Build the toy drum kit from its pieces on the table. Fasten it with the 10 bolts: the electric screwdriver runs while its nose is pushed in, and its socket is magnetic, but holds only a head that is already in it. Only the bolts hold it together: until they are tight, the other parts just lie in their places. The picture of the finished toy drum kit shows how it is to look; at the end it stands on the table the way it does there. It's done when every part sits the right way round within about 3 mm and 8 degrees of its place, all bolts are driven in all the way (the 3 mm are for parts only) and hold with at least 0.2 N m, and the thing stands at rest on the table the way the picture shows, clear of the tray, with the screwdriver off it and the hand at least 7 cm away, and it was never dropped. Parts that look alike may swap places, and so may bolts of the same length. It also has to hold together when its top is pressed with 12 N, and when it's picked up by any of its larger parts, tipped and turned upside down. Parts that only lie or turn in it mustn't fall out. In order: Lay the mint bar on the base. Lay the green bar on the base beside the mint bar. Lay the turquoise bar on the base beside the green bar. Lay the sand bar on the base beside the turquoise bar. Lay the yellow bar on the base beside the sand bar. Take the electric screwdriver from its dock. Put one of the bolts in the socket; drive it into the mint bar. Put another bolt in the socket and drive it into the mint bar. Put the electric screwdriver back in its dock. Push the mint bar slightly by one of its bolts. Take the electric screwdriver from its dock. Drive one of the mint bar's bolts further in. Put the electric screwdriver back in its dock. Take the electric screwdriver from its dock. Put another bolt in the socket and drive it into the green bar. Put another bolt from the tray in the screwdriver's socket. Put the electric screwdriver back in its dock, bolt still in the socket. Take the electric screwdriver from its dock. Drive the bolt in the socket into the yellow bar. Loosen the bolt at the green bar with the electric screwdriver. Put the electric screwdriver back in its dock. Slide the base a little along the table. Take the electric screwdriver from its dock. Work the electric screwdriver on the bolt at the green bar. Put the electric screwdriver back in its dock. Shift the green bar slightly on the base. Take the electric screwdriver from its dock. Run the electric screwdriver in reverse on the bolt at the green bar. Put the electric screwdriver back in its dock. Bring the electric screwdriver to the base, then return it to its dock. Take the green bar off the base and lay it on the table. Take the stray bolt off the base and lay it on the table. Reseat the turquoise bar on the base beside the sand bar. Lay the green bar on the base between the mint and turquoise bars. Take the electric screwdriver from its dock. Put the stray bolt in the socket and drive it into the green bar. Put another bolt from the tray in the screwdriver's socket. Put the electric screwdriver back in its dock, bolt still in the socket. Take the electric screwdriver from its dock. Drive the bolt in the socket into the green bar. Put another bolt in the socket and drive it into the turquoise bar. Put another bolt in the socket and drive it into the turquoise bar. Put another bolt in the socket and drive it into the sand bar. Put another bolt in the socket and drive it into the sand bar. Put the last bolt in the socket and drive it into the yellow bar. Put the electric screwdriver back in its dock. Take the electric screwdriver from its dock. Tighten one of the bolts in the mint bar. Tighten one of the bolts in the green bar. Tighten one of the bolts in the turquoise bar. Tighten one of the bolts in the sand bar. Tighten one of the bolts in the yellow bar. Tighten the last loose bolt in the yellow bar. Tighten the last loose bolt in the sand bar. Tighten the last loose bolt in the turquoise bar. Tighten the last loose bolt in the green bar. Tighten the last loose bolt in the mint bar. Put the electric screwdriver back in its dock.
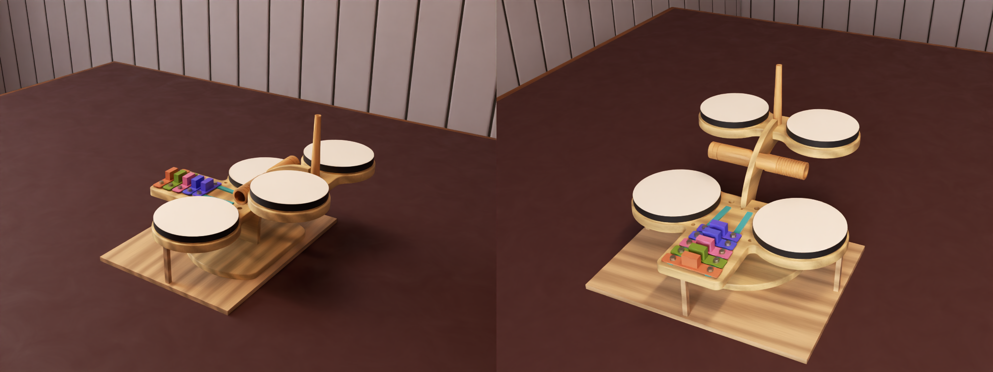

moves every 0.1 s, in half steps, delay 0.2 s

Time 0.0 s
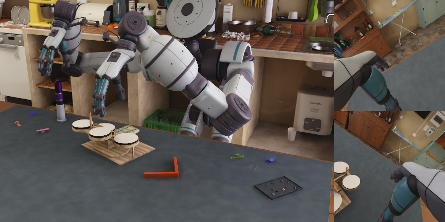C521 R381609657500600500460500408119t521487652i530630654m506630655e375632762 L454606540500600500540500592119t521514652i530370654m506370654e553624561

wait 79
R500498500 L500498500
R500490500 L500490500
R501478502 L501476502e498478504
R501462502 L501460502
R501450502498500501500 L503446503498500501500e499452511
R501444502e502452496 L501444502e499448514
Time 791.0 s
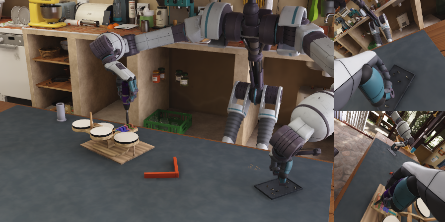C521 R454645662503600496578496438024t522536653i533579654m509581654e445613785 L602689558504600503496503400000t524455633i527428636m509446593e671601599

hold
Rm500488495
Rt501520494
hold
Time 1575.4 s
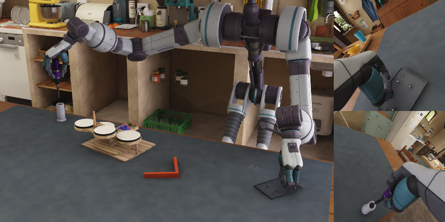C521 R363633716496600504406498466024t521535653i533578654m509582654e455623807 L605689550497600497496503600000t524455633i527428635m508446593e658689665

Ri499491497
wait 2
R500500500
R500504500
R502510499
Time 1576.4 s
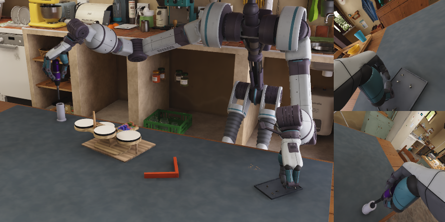C521 R363638716496600504406498466024t522535653i534578654m509582654e456625807 L605689550497600497496503600000t524455633i527428635m508446593e658689665

R501556502
R500556504t501524493
R500550504m499486495
R502544503
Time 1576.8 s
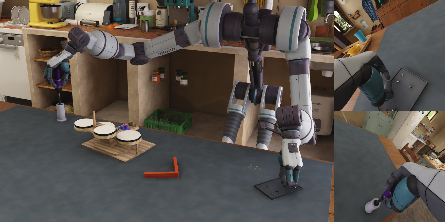C521 R363649716497600504406498466024t522535653i534578654m509582654e460631808 L605689550497600497496503600000t524455633i527428635m508446593e658689665

R503532501t501523493
R502520499
R502508499t501522493
hold
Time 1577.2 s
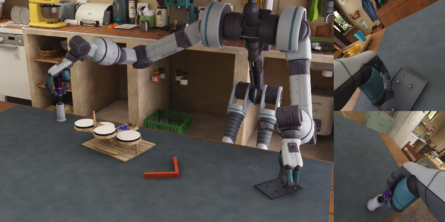C521 R364658717496600504406498466024t522536653i534578654m509582654e462635808 L605689550497600497496503600000t524455633i527428635m508446593e658689665

hold
R500498500
Ri498492498
Rt501521494
hold
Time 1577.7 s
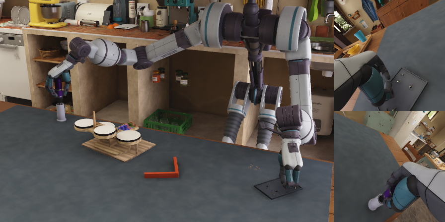C521 R364658717496600504406498466024t522536653i534578654m509582654e462636808 L605689550497600497496503600000t524455633i527428635m508446593e658689665

hold
R500500500
R500504500m500487495
R502510499t500520494i499493498e500498504
R501512497
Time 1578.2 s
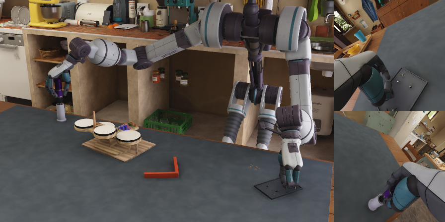C521 R364659717496600504406498466024t522535653i533578654m509582654e462636808 L605689550497600497496503600000t524455633i527428635m508446593e658689665

R501512497
R500512500
R500510500
R500506500
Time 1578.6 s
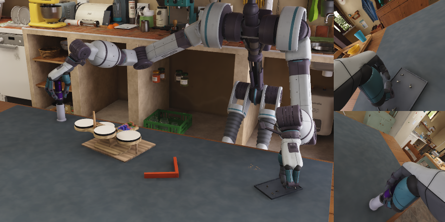C521 R364662716496600504406498466024t521535653i533578654m509582654e462636808 L605689550497600497496503600000t524455633i527428635m508446593e658689665

hold
hold
hold
hold
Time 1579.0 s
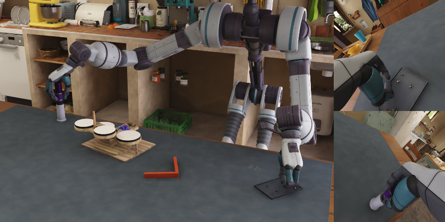C521 R363663716496600504406498466024t521535653i533578654m509582654e463637808 L605689550497600497496503600000t524455633i527428635m508446593e658689665

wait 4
R500502500t500510498i499496499m500493498
Rt501500500i500499500m500499500
R502500499t500499500i500501500m500501500
R501500502i500501500
R500500500t500500499i500501500m500501500
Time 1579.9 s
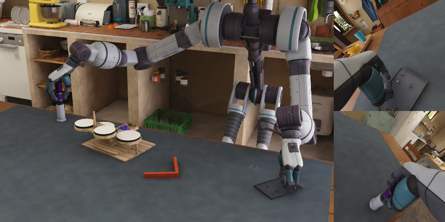C521 R364663716496600504406498466027t522533653i534579655m509583654e463636808 L605689550497600497496503600000t524455633i527428635m508446593e658689665

Rt500499500i500501500m500501500
Rt500495500i500506500m500505500
Rt500491500i499512500m500509500
Rt500490500i500513500m500512500
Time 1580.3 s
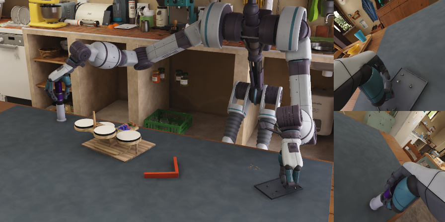C521 R364663716496600504406498466032t521532653i534582655m509586654e463636808 L605689550497600497496503600000t524455633i527428635m508446593e658689665

R500498500t500490500i500512500m500511500
R500492500t500491500i500509500m500509500
R498484501m500504500
R499472503m500501500
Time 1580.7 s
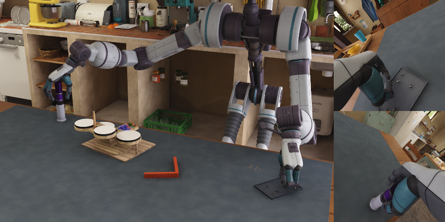C521 R364662716496600504406498466059t521519653i534597655m509600654e462636808 L605689550497600497496503600000t524455633i527428635m508446593e658689665

R501458502m500499500
R502446499t500499500
R498438497
R496434498
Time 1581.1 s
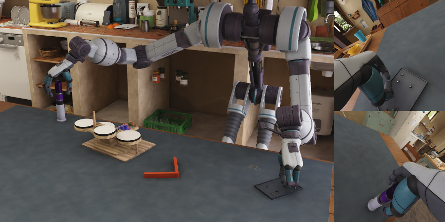C521 R364652716496600504406498466064t521516653i533600655m509601654e461633808 L605689550497600497496503600000t524455633i527428635m508446593e658689665

R500432500
R503430501t500497500i500504500m500503500
R503426501t500494500i500506500m500506500
R503430501
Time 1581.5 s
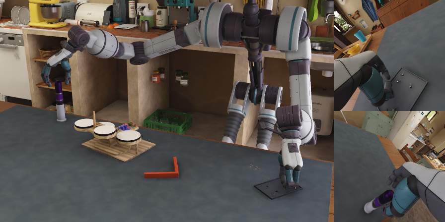C521 R363640716496600504406498466065t521515653i533601655m509601654e457627808 L605689550497600497496503600000t524455633i527428635m508446593e658689665

R502438499i500503500
R499452498
R497464499
R497478499
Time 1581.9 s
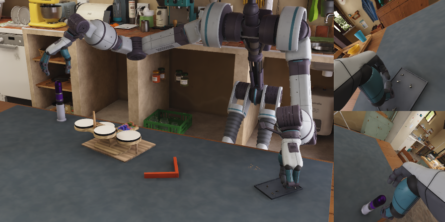C521 R364627716496600504406498466075t521510653i533606655m509606654e454620807 L605689550497600497496503600000t524455633i527428635m508446593e658689665

hold
R500498500
hold
hold
